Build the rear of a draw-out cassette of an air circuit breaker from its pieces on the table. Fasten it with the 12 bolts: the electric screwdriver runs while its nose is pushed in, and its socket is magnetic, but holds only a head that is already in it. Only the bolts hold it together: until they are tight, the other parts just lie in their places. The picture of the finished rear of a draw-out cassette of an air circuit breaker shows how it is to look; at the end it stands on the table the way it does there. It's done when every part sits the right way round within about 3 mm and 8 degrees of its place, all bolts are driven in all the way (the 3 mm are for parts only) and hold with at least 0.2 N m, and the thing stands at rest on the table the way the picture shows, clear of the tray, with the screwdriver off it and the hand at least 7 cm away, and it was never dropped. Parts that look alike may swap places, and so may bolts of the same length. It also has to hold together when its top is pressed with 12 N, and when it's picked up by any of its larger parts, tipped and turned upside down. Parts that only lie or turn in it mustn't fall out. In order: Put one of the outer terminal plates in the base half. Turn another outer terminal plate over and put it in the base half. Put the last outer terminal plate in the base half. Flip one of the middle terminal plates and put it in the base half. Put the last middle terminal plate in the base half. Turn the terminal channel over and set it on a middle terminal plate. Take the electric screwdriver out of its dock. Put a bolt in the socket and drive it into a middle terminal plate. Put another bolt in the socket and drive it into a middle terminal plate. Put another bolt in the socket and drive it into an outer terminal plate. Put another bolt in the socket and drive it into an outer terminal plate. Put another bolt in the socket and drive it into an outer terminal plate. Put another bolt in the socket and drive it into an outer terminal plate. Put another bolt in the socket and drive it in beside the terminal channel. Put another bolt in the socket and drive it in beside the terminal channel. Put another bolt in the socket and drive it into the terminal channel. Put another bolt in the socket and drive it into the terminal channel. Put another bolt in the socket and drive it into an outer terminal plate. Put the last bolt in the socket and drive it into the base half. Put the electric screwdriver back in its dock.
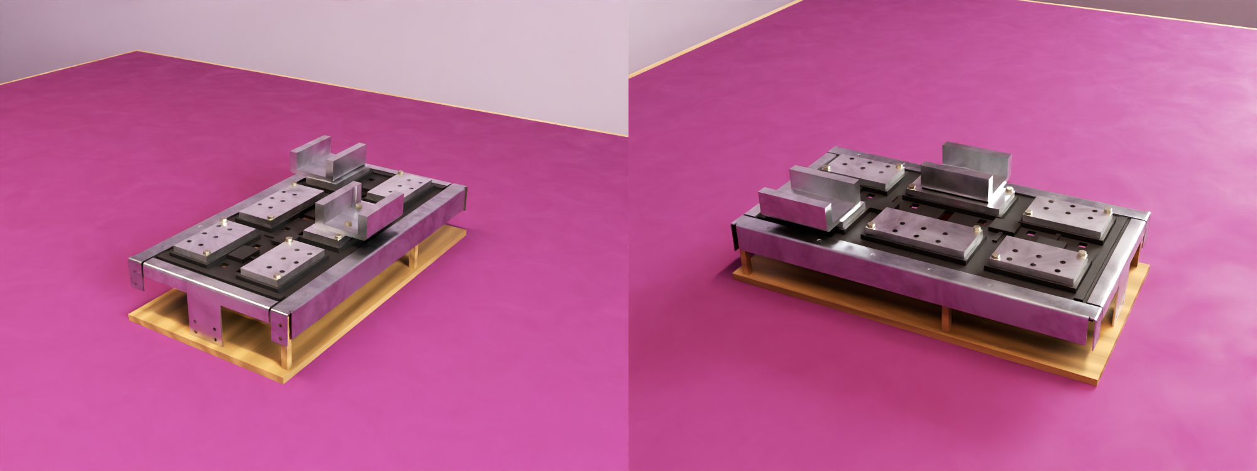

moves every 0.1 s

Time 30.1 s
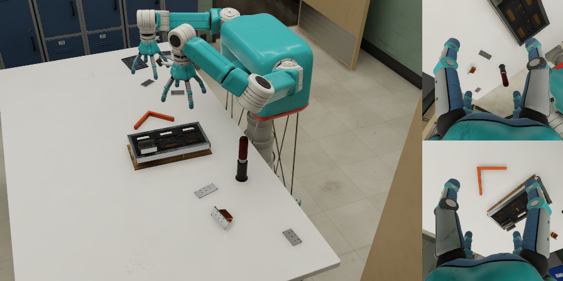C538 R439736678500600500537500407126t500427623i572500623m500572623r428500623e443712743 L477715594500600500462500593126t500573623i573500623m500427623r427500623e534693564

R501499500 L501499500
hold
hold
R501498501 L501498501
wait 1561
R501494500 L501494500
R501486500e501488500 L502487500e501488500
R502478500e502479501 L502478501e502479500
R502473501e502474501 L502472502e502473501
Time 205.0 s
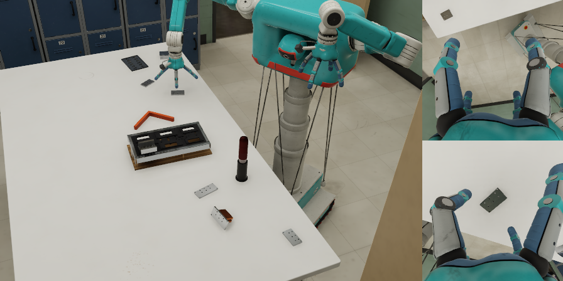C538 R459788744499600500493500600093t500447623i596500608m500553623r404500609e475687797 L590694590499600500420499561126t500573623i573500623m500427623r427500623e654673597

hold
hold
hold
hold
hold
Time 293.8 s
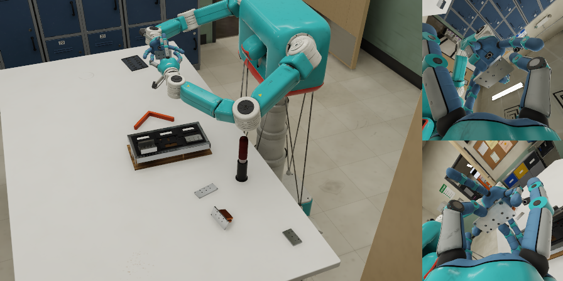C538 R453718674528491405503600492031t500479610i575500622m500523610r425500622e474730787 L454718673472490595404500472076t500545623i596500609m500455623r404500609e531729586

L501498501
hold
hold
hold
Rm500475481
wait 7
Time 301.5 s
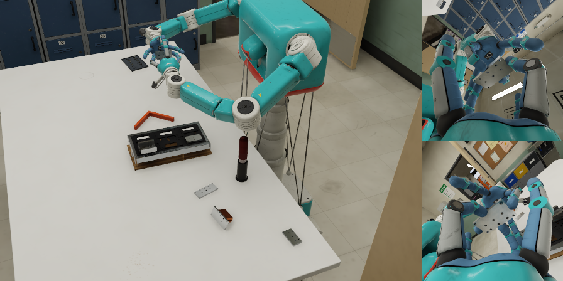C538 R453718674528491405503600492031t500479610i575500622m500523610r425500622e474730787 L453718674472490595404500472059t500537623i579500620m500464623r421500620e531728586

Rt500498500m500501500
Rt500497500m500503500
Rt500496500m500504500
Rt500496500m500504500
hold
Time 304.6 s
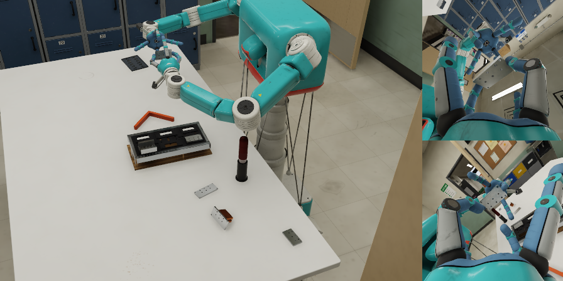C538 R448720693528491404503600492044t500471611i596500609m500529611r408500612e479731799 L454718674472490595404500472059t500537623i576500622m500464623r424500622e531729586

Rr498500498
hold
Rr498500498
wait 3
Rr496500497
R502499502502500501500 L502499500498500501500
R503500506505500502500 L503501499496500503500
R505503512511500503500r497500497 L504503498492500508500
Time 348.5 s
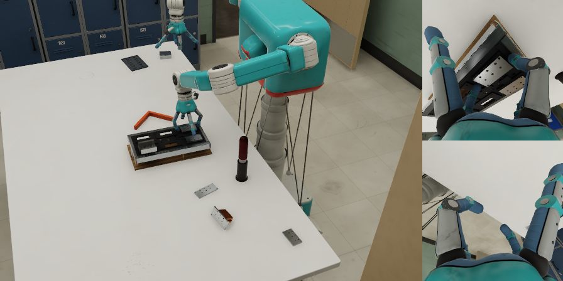C538 R462744744500600500471500596044t500471611i596500609m500529611r407500611e481683814 L477789650508598480595499532071t500542623i592500612m500458623r408500612e511707608

L501490501
L500484500
L501478500500499500500
L501470499
L503465497500497501500t500501500m500499500
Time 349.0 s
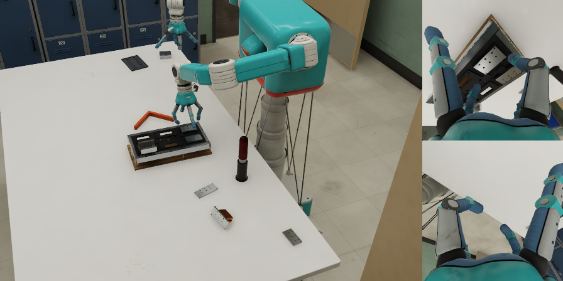C538 R462744744500600500471500596044t500471611i596500609m500529611r407500611e481683814 L477778650508598480594499533071t500542623i592500612m500458623r408500612e511701606

L508464490499493502500
L514466483499488502500t500503500m500497500
L520471475500483503500
L524475469500479505500t500504500m500496500
L525477466499476505500
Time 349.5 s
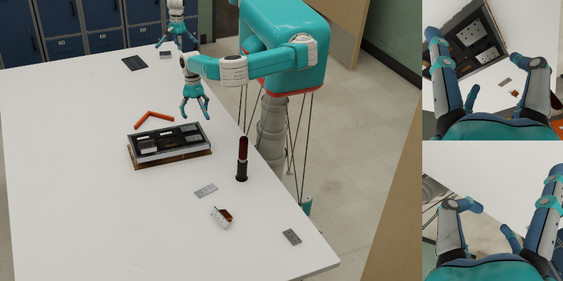C538 R462744744500600500471500596044t500471611i596500609m500529611r407500611e481683814 L486763638507598482580505559078t500546623i592500612m500454623r408500612e519690591

L524478466499475505500t500504500m500496500e529481467
L525479465500475505500
L526480464500475504500t500504500m500495500
L526481464500475504500
L524481464500475504500t500503500m500496500
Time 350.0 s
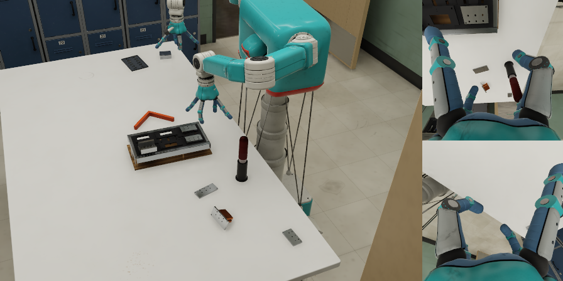C538 R462744744500600500472500596044t500471611i596500609m500529611r407500611e481683814 L499752618506599485543511590088t500551623i592500612m500449623r408500612e538681573

L525484464500475504500
L527488463499474504500
L527492462499474504500
L527495461500473504500
L527498462500473504500
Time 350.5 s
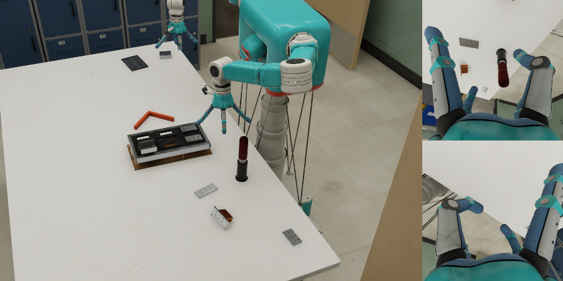C538 R462744744500600500471500596044t500471611i596500609m500529611r407500611e481683814 L513748597505599488493513599091t500552623i592500612m500448623r408500612e564677562

L527499463500473504500
L527499462500473503500
L527499461501473503500
L527499460501473504500
L527498461500473503500
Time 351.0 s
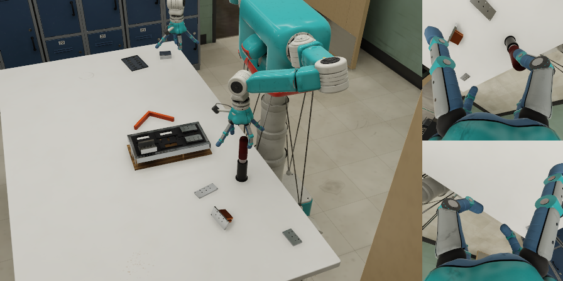C538 R462744744500600500472500596044t500471611i596500609m500529611r407500611e481683814 L528749575504600491444509583091t500552623i592500612m500447623r408500612e590675560

L528498461500473503500
L528500462500473503500
L527504463501473502500e529500509
Re501498500 L526509465501475502500
L524515466500476502500
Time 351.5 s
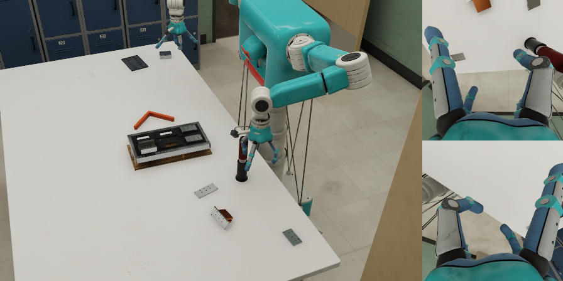C538 R462744744500600500472500596044t500471611i596500609m500529611r407500611e481683814 L542752555503600494411505546091t500552623i592500612m500447623r408500612e608674565

L523519467500477502500
L522525469501478502500
L522528469501479502500
L522528469500479501500
L522528470501479501500
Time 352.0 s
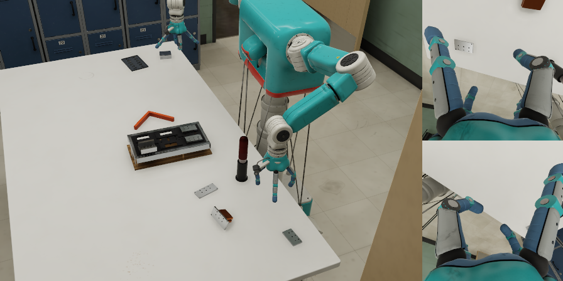C538 R462744744500600500471500596044t500471611i596500609m500529611r407500611e481682814 L554767537502600497400502505091t500552623i592500612m500447623r408500612e609674565

L521528471501479501500
L521528471500479501500
L521529470500479501500
L520527471501479501500
L518523474501482501500e482512493
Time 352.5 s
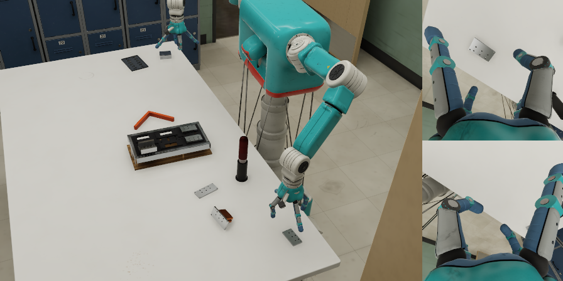C538 R462744744500600500472500596044t500471611i596500609m500529611r407500611e481682814 L565783521501600500406501466091t500552623i592500612m500447623r408500612e602680561

L515519479500486501500
L509511486499490501500
L508507492500494500500
L504502496500497500500
hold
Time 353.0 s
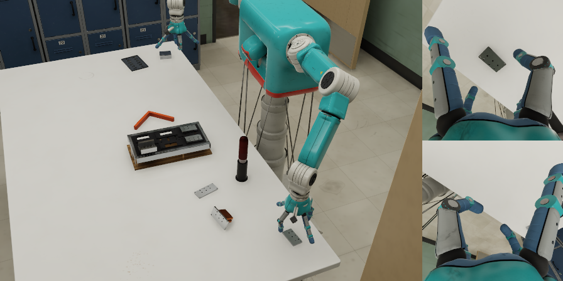C538 R462744744500600500472500596044t500471611i596500609m500529611r407500611e481682814 L569789515500600500411500453091t500552623i592500612m500447623r408500612e597684559

hold
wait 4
Lt500501500
Lt500505501m500495501
Lt500512501m500488501
Lt500514501i504500496m500483501r496500496
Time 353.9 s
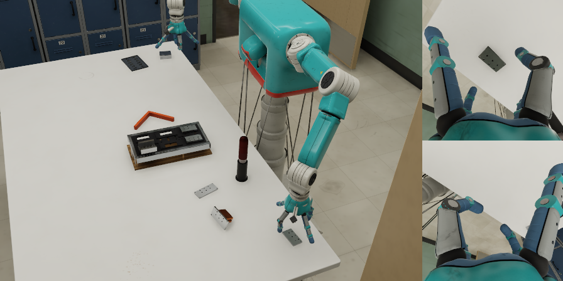C538 R462744744500600500472500596044t500471611i596500609m500529611r407500611e481682814 L569789516500600500411500454102t500558624i592500612m500442624r408500612e597684559

Lt500512500m500485500
Lt500509499m500491499
hold
Lt500503499
hold
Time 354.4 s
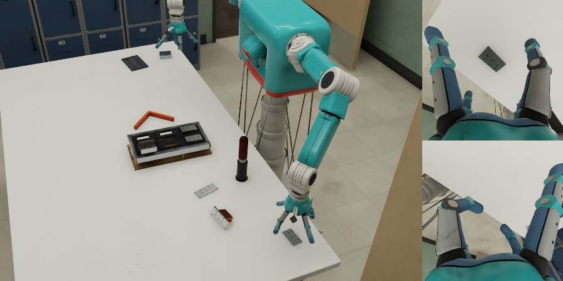C538 R462744744500600500471500596044t500471611i596500609m500529611r407500611e481682814 L569789516500600500411500454126t500572623i592500612m500427623r408500612e597684559

hold
hold
hold
hold
hold
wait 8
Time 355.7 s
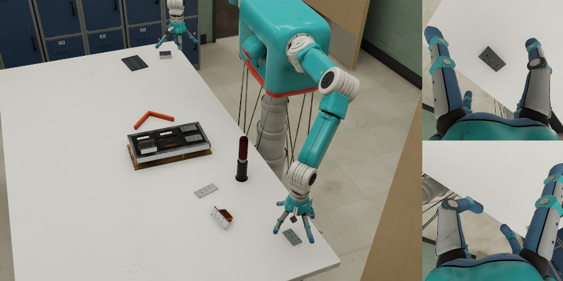C538 R462744744500600500472500596044t500471611i596500609m500529611r407500611e481682814 L569789516500600500411500454126t500573623i592500612m500427623r408500612e597684559

hold
hold
hold
hold
hold
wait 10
